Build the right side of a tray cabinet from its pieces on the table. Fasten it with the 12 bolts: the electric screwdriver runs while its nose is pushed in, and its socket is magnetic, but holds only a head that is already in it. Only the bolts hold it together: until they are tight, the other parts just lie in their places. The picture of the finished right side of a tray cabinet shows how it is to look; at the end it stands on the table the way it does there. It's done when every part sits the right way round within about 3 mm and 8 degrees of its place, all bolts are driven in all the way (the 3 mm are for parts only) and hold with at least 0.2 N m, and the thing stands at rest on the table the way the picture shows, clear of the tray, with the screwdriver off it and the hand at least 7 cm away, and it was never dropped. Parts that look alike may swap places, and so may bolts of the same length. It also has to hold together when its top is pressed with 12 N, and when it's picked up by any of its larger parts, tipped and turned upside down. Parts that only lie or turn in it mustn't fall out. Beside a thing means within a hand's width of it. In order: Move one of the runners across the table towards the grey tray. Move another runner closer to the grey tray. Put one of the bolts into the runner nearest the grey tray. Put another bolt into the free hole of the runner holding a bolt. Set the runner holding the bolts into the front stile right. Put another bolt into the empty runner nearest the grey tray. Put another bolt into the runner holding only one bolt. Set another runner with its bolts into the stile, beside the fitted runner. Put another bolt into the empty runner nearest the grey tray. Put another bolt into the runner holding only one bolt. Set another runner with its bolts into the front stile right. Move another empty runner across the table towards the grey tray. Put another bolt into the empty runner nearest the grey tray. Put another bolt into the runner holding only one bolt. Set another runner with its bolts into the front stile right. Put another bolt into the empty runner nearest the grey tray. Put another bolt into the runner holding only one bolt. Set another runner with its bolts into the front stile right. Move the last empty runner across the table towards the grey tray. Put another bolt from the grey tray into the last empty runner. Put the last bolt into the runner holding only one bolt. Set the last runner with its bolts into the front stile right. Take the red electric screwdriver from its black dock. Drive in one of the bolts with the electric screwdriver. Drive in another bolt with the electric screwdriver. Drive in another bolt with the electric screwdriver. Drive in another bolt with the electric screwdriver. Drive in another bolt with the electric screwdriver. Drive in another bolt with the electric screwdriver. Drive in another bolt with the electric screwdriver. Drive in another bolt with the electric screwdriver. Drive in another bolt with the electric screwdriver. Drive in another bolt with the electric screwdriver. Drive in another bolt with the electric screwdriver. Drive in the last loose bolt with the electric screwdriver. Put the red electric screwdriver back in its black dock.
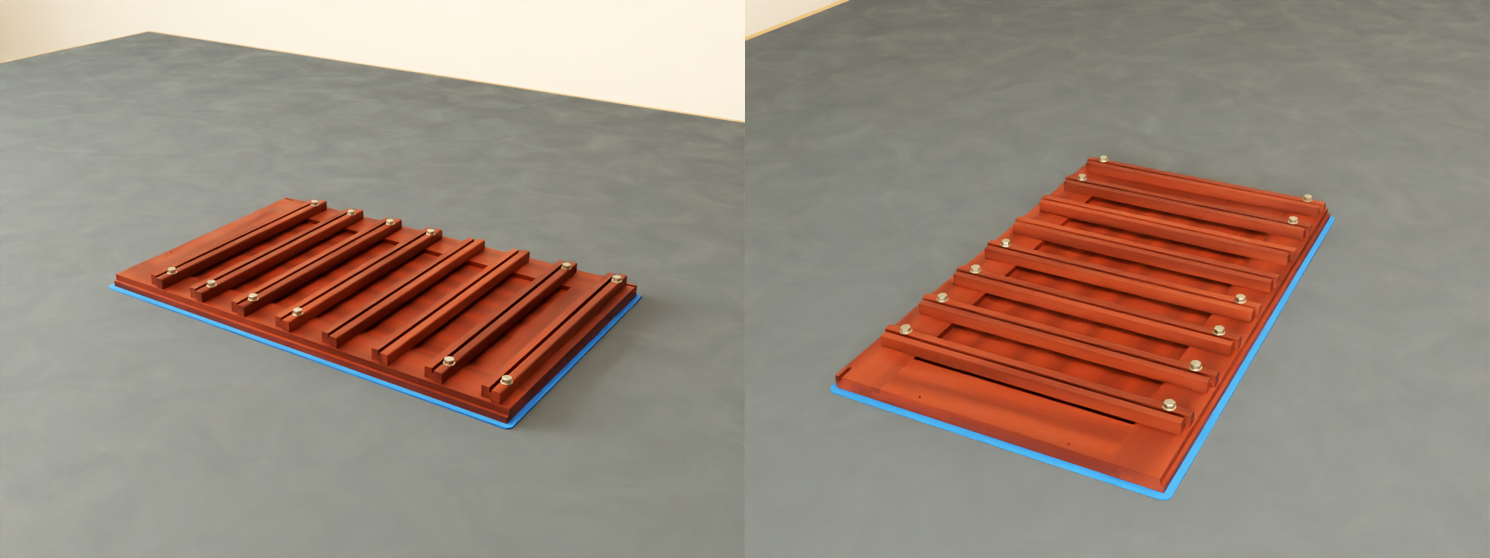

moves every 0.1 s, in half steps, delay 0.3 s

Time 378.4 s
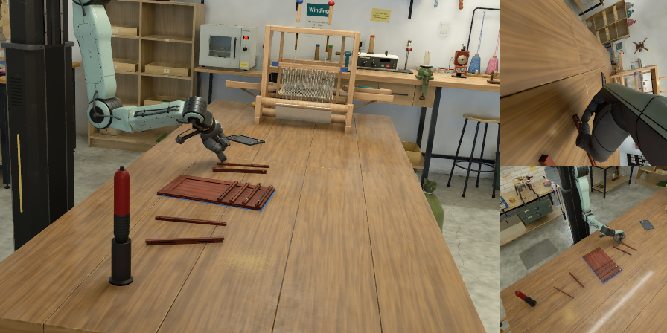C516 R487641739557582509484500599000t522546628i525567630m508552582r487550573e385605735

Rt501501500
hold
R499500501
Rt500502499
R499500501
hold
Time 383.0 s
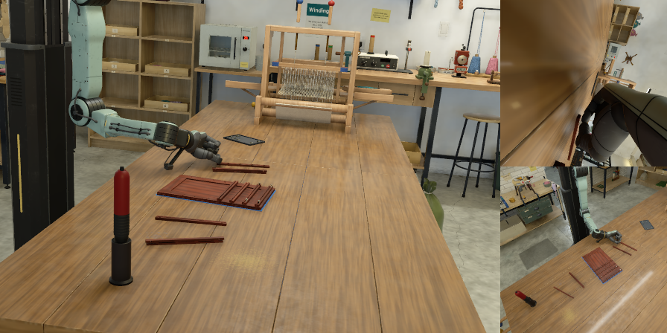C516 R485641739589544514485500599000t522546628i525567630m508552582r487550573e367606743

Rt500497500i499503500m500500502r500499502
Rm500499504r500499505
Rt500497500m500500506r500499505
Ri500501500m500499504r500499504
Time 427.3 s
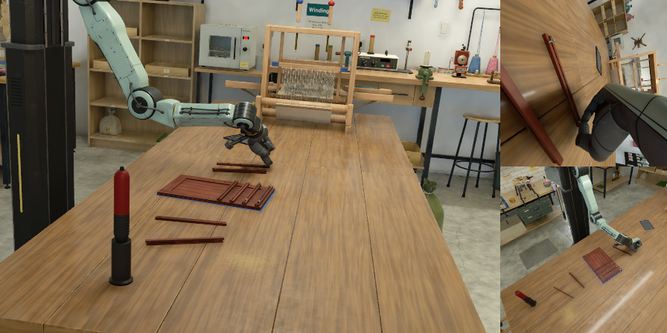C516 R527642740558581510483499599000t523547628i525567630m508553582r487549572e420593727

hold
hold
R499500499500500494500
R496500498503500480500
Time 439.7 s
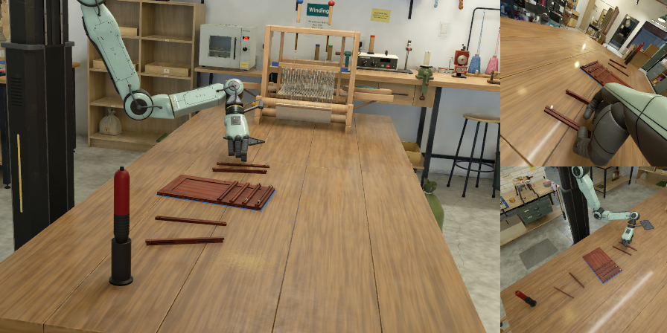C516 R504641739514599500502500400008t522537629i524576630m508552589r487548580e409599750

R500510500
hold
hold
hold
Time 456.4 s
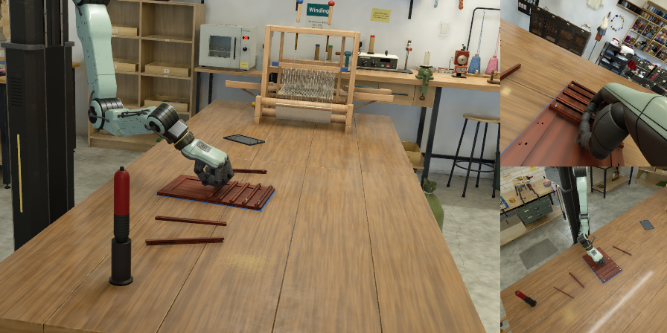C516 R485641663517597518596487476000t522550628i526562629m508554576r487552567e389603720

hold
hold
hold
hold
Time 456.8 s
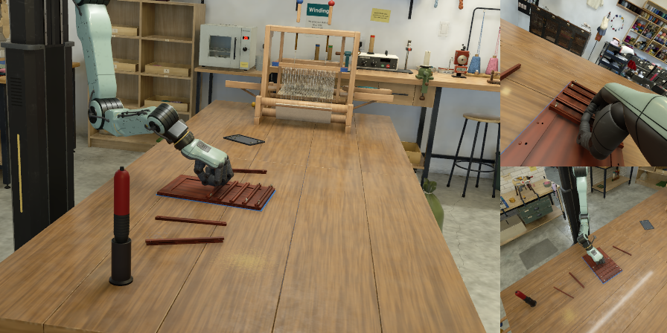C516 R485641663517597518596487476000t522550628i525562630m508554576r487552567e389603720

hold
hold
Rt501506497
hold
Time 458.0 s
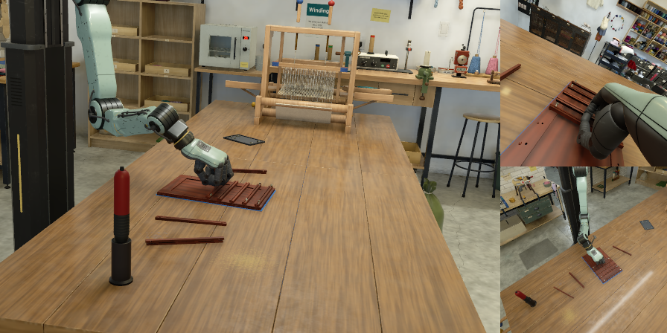C516 R485641663517597518596487476000t522550628i525562630m508554576r487552567e389603720

R500456500t500495500i499505501m500499505r500499506
R500468500t500493500i499506500m500500503r500499505
R500484500t500490500i499509500
R500494500i499508500
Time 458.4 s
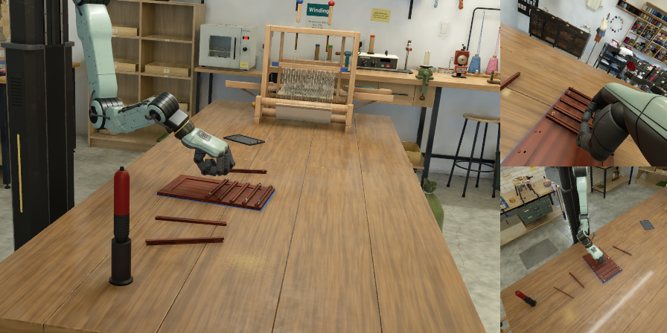C516 R485631663518597518596487476000t522547628i525566630m508552588r487548578e390602719

hold
hold
hold
hold
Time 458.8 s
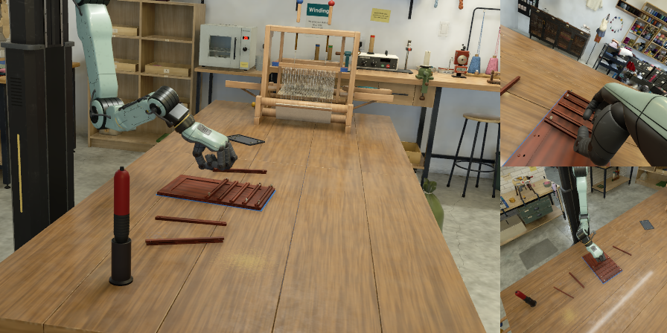C516 R485628663517597518596487476007t522538628i524575630m508552590r487548580e390602718

hold
R496498496500502500500
R490496487500504500500
R481494474500506500500
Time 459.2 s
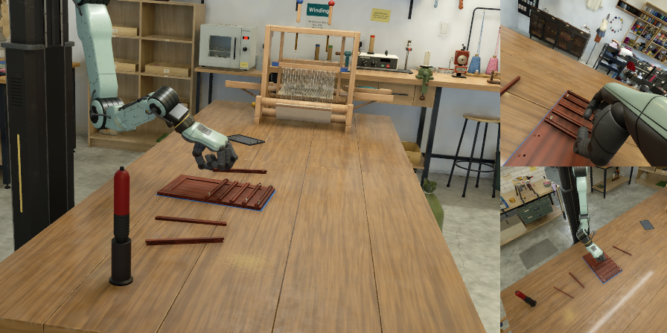C516 R485628663517597518596487476008t522537628i524576630m508552590r487548580e390602718

R468492458500510500500
R459490445500514500500
R452486438500516500500
R451486439500518500500
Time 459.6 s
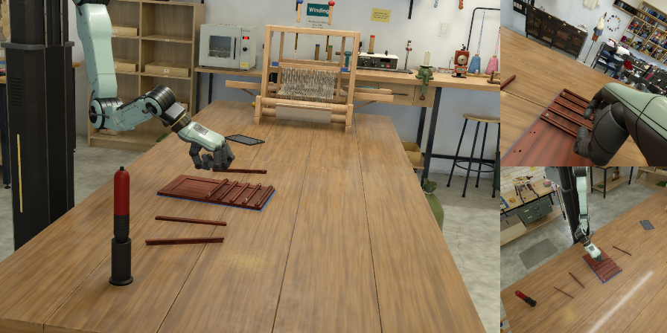C516 R482628659518597517595487472008t522537628i524576630m508552590r487548580e390602718

R455488444500516500500
R464490454499512501500
R475494468499508501500
R485498484499506501500
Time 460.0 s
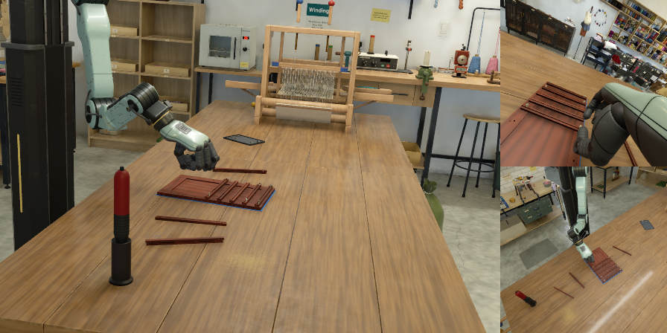C516 R471624644521597515590487459008t522537628i524576630m508552590r487548580e387602714

R494498494
R499498499500500500500
R500500500
hold
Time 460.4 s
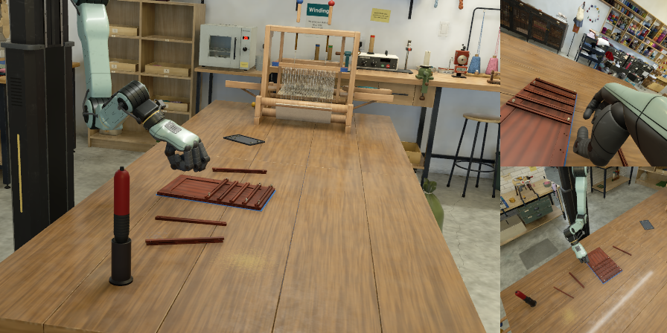C516 R467624640521597514588487455008t522537628i524576630m508552590r487548580e386601713

hold
hold
hold
hold
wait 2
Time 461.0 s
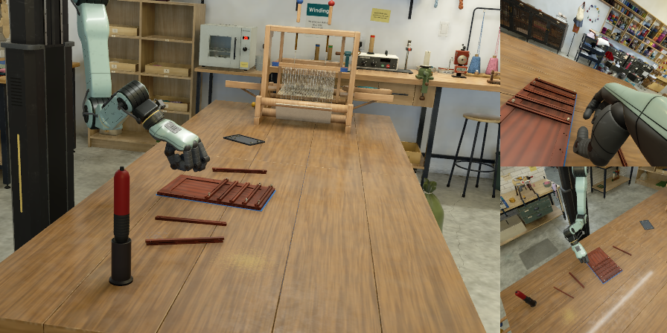C516 R467624640521597514589487455008t522537628i524576630m508552590r487548580e386601712

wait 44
R503500503i500499500
R510504510500496500500
R519510523500492500500t500502500i500498500
R534516542500488500500i500498499m500500499r500500499
R548522556499484501500t501504499i501496498m500500497r500500497
R558526566499482501500t501507497i501493497m500500496r500500496
R559526568500482500500t501506498i501495498m500500496
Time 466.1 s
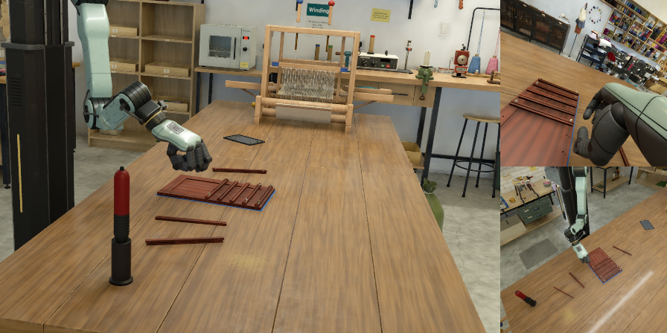C516 R469625642521597514590487458008t522537628i524575631m508552590r487548580e387601713

R548530559500484500500t501508497i501493497m500500496r500500496
R536532543500488500500i501495499m500500496
R519534523501492499500t499495503i499504503m500500503r500500505
R504528507m500502504r500500506
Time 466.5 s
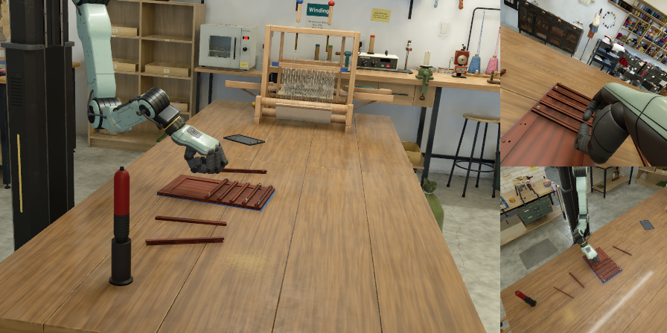C516 R481630656518597516595488470000t523544626i525569628m508552586r487548576e389602717

R499516501m500502505
Rm500500503
hold
hold
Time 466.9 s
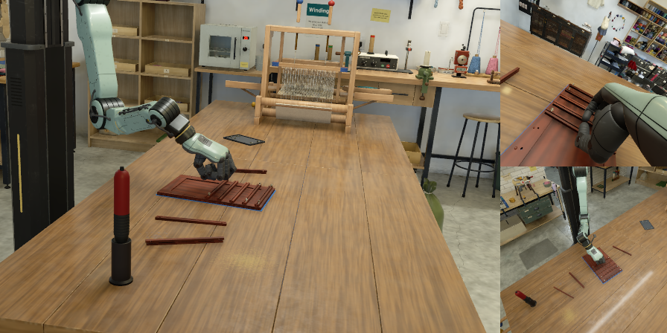C516 R485637662517597518596488476000t522543628i524570630m508552586r487548578e390602719

Rm500500501
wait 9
R503504506497502500500
R505510514496504501500
R508512520496504501500
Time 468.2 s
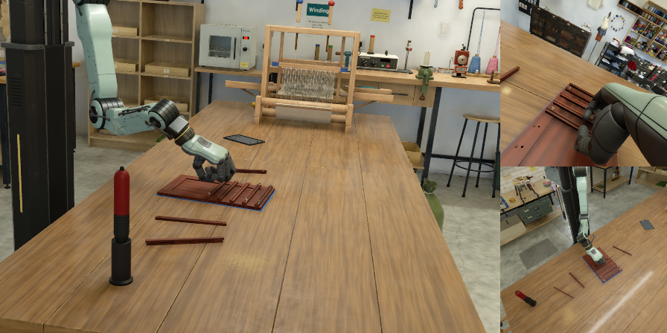C516 R485638662517597518596488476003t522540629i524572630m508553590r487548580e390602719

R508512520496504498500
R505508514
R501504504
hold
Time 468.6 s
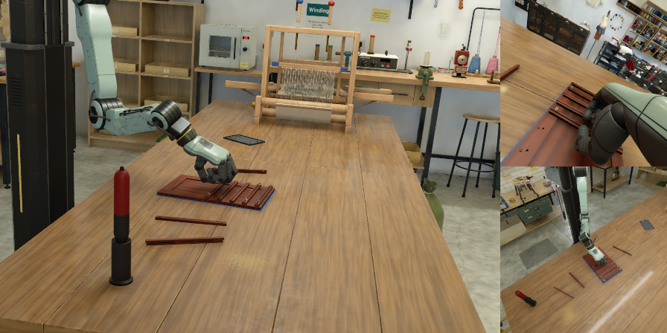C516 R487640666517597514596487474003t522540629i524572630m508553590r487548580e388603723

hold
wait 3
R500506500
R500512500
R500512500
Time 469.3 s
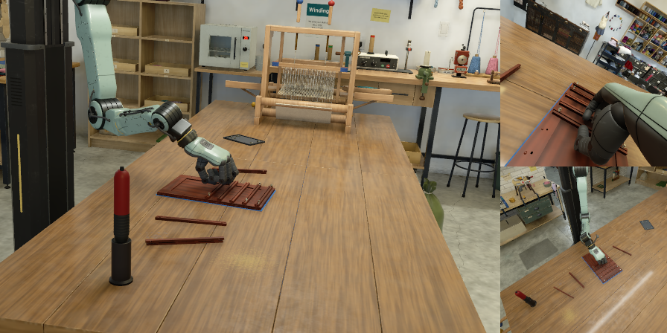C516 R487641666518597514595487473003t522540629i524572630m508553590r487548580e388604723

hold
hold
hold
hold
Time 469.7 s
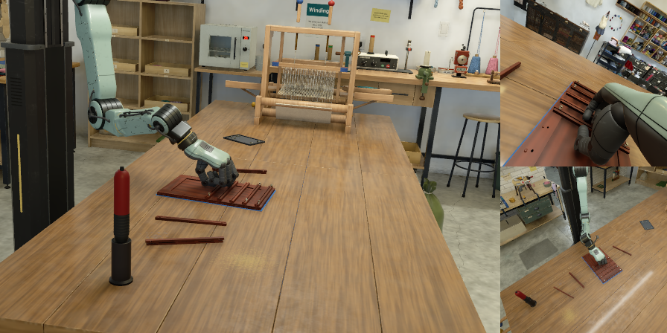C516 R487643666518597514596487474003t522540629i524572630m508553590r487548580e388604723

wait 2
Rt500503499i500498499m500500499r500500499
Rm500499496r500500496
Ri500498499
Ri500498499m500500496r500500496
Rt500501500m500500496r500500497
Rm500500496r500500497
Rt500502499m500500497r500501497
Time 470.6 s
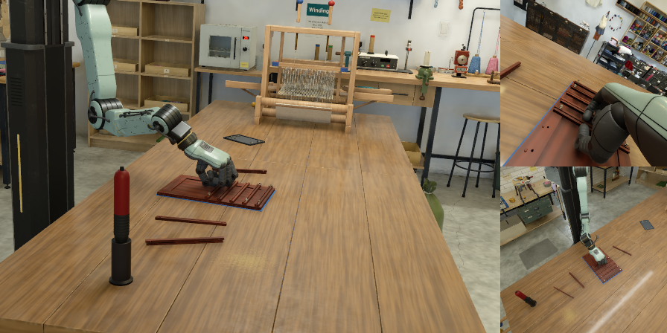C516 R487643666518597514595487473000t522543628i524570630m508552586r487548576e387604723

Ri500498500m500501497
Rr500501498
Rr500501499
hold
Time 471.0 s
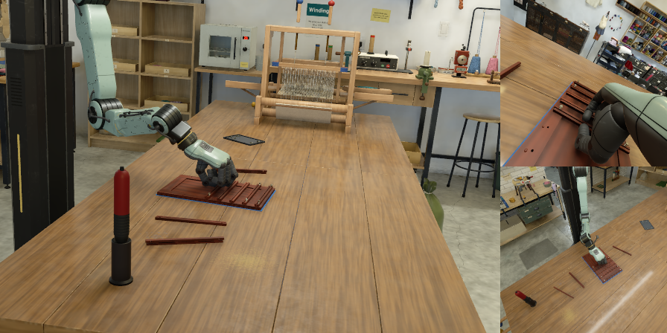C516 R487643666518597514595487473000t522543628i524570630m508552581r487549572e387604723

hold
hold
R500498500
hold
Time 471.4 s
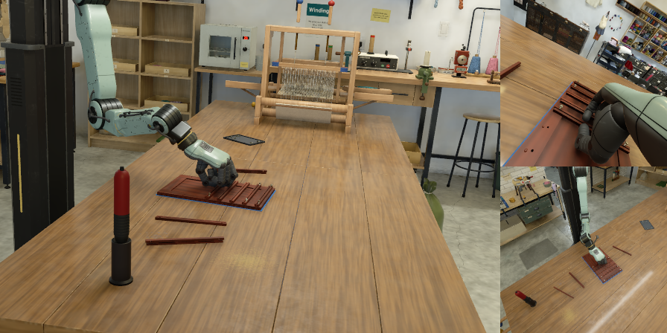C516 R487643666518597514595487473000t522543628i524570630m508553580r487550571e387604723

hold
hold
hold
hold
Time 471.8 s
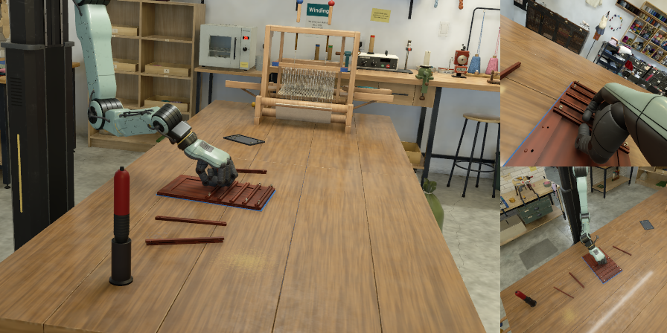C516 R487642666518597514595487473000t522543628i524570630m508553580r487550571e387604723

hold
hold
hold
hold
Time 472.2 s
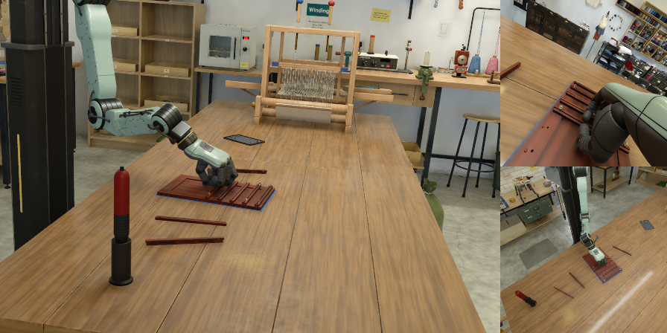C516 R487642666518597514595487473000t522543628i524570630m508553580r487550571e388604723

hold
hold
hold
hold
hold
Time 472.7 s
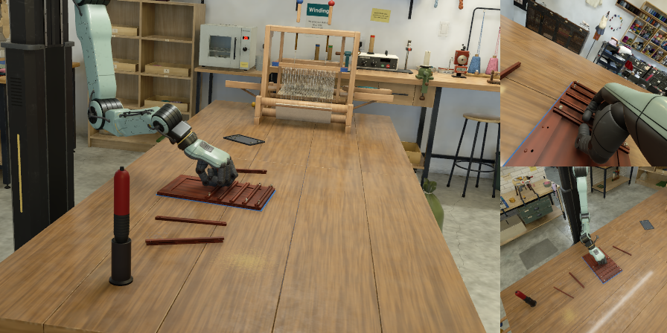C516 R487642666518597514595487473000t522543628i524570630m508553580r487550571e388604723

hold
hold
hold
hold
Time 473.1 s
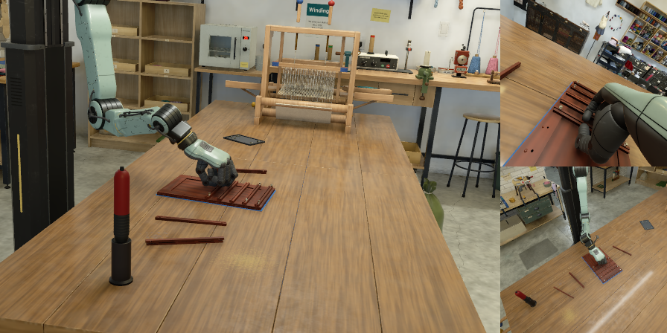C516 R487642666518597514595487473000t522543628i524570630m508553580r487550571e388604723

R499500501501498501500
R496500501501496501500
R497500500500496500500i500498499
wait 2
Rt500502500
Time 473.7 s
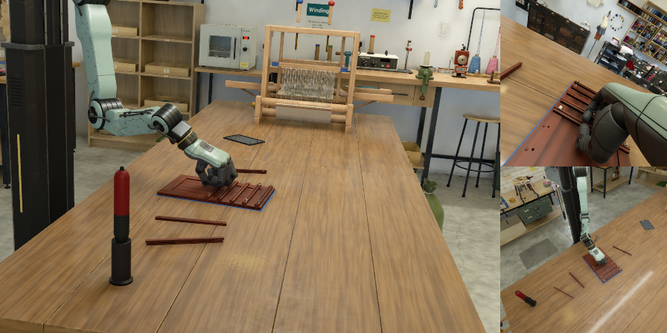C516 R487642666517597515596487475000t522543628i524569630m508553580r487550571e388603723

hold
hold
hold
hold
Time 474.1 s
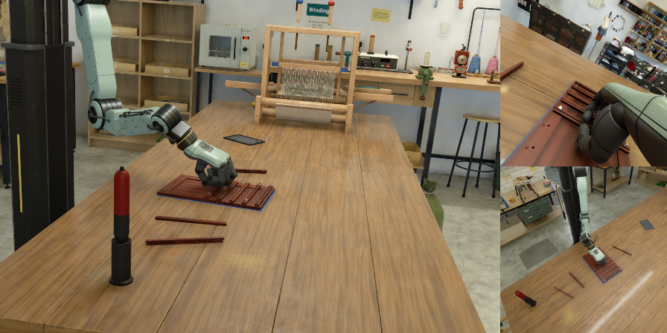C516 R486642666517597515596487476000t522543628i524569630m508553580r487550571e388603723

hold
hold
hold
hold
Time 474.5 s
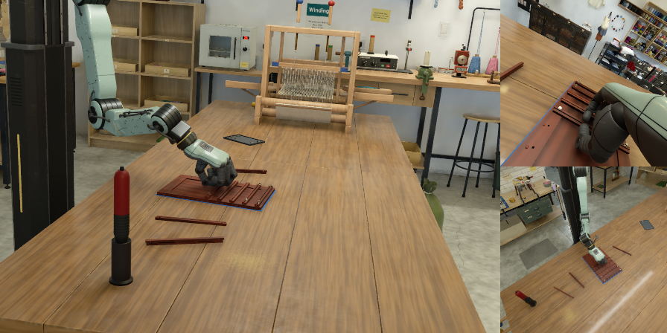C516 R486642666517597515596487476000t522543628i524569630m508553580r487550571e388603723

hold
R500502500
hold
hold
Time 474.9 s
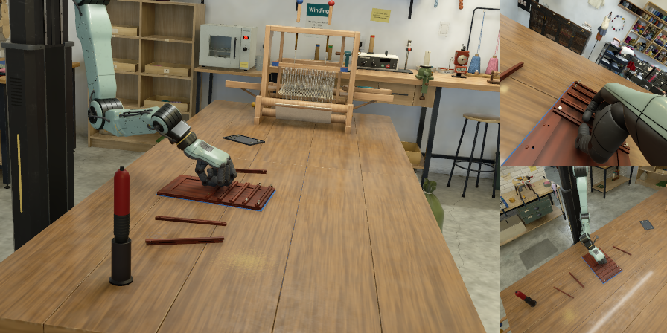C516 R486642666517597515596487476000t522543628i524569630m508553580r487550571e388603723

R500502500
R500502500
hold
hold
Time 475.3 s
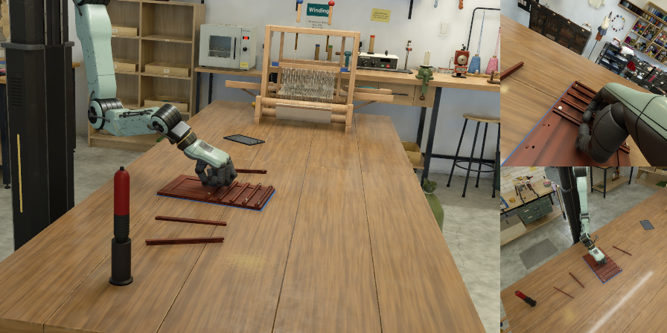C516 R486643666517597515596487476000t522543628i524569630m508553580r487550571e388603723

hold
Ri500499500
Rt500501500i500499500
Rt500499500i500501500
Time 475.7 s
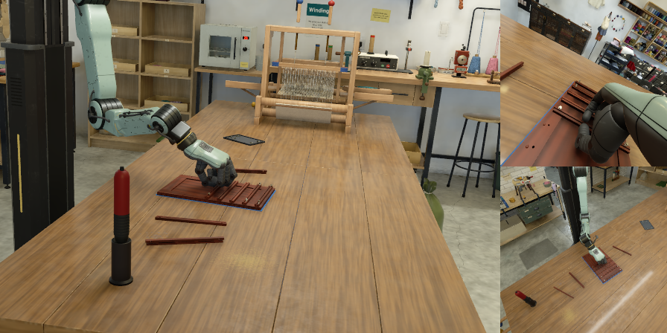C516 R486643666517597515596487476000t522543628i524569630m508553580r487550571e388603723

hold
Rt500497500i500502500m500500501
hold
Ri500502500m500499504r500499504
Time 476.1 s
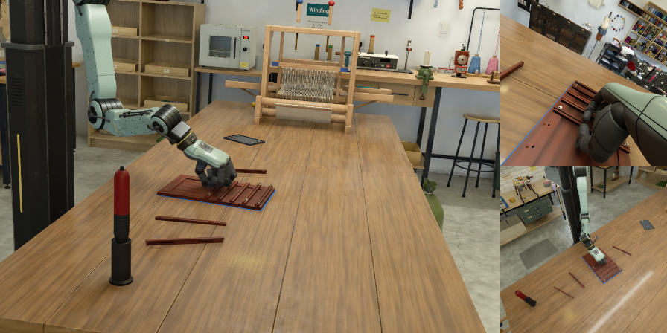C516 R486643666517597515596487476000t522544628i524569630m508553580r487550571e388603723

Rm500499506r500499506
Rm500500507r500499506
Rr500499505
Rm500500503
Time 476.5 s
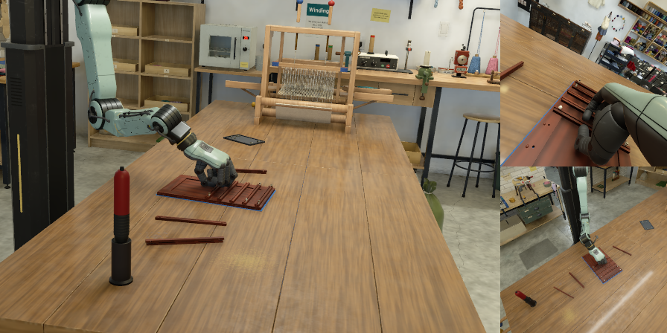C516 R486643666517597515596487476002t522541628i524572630m508552582r487549573e388603723

hold
hold
hold
hold
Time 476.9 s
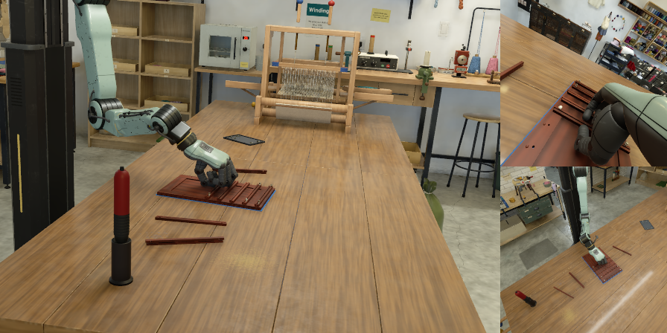C516 R486643666517597515596487476002t522540628i524572630m508552589r487548579e388603723

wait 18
R499490499
R499478496
R488476481500504500500
R473480463500510500500
R457486447500514500500
R446492435500518500500
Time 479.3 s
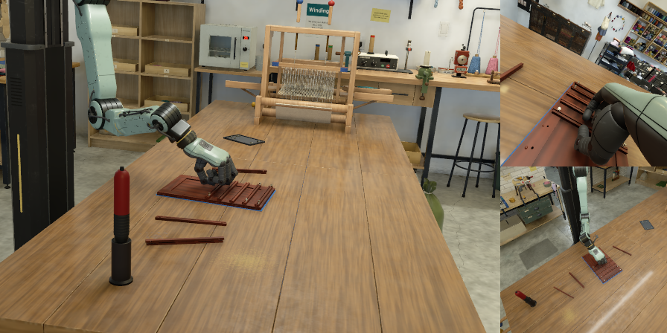C516 R486641666517597515596487476002t522540628i524572630m508552589r487548579e388603722

R445496431500520500500
R449500435500518500500
R460504450499514501500
R471504467499510501500
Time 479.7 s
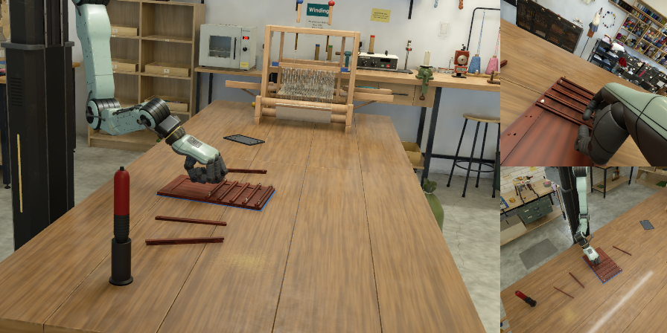C516 R478637655519597513593487466002t522540628i524572630m508552589r487548579e386603721

R485504484
R496502496
hold
R500500500
